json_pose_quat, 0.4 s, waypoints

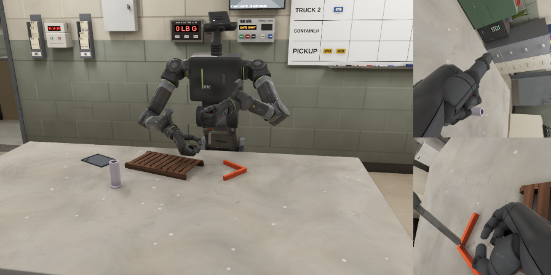R 557 12 105, -11 97 -20, 88 0 -47, 1, tips 17 35 106, 18 59 108, 6 43 73, -10 40 66, -21 39 59. L 675 2 288, 20 -98 8, -87 -14 47, 0, tips 68 -94 80, 21 -39 70, 5 -32 60, -11 -31 60, -28 -41 71. Base. Camera 1976 270 618, -94 -16 -31, -16 99 -1
{"right": {"position": [0.557, 0.012, 0.105], "rotation": [0.560, -0.645, -0.432, -0.290], "gripper": 0.001, "thumb": [0.017, 0.035, 0.106], "index": [0.018, 0.059, 0.108], "middle": [0.006, 0.043, 0.073], "ring": [-0.010, 0.040, 0.066], "little": [-0.021, 0.039, 0.059]}, "left": {"position": [0.675, 0.002, 0.288], "rotation": [0.589, 0.615, -0.285, 0.439], "gripper": 0.000, "thumb": [0.068, -0.094, 0.080], "index": [0.021, -0.039, 0.070], "middle": [0.005, -0.032, 0.060], "ring": [-0.011, -0.031, 0.060], "little": [-0.028, -0.041, 0.071]}, "base": [0.000, 0.000, 0.000]}

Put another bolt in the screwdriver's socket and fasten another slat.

{"right": {"position": [0.555, -0.050, 0.094], "rotation": [0.410, -0.607, -0.621, -0.278], "gripper": 0.003, "thumb": [0.017, 0.033, 0.106], "index": [0.018, 0.060, 0.108], "little": [-0.021, 0.039, 0.060]}, "left": {"position": [0.574, -0.069, 0.287], "rotation": [0.607, 0.493, -0.438, 0.442], "thumb": [0.065, -0.095, 0.080], "index": [0.022, -0.040, 0.065], "middle": [0.005, -0.036, 0.057], "ring": [-0.011, -0.034, 0.057], "little": [-0.028, -0.042, 0.070]}}
